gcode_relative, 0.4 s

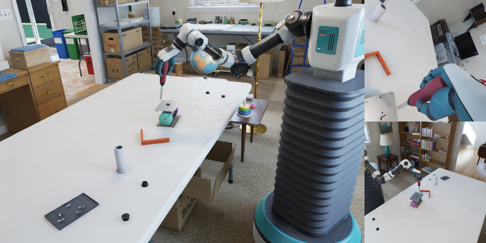R 538 -539 284, 3 -33 -94, 99 -12 7, 23, tips 15 31 124, 23 68 125, 7 69 125, -10 43 56, -22 42 51. Base. Camera 1283 646 682, -52 -74 -43, -80 59 -4

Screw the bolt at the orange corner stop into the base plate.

G91 G1 X-9.5 Y-10.5 Z9.7 A8.8 B-3.0 C-20.6 S7.5
